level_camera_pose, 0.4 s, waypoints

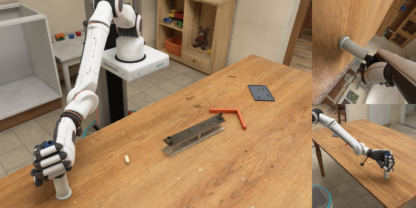R -355 592 533, -79 19 -59, 61 14 -78, 0, tips 49 91 145, 29 59 91, 8 55 92, -13 51 85, -32 49 81. Base. Camera 717, 1 55 84, 100 -1 0
R411648383421519441561514422000t500500500i500500500m500500500r500500500l500500500 B500500500

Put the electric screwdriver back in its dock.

R412650383421521442561515422000t500501500i501508493m500509493r498509493l499509490
